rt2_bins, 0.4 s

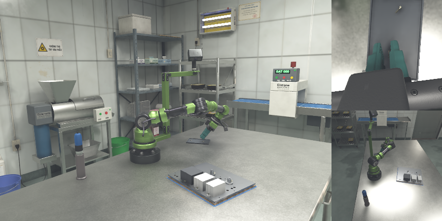R 91 438 801, -49 -35 -80, -59 81 0, 14. Camera 948 -901 1259, -65 74 -18, 75 66 -2

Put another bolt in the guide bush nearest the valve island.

0 128 128 122 128 126 126 217
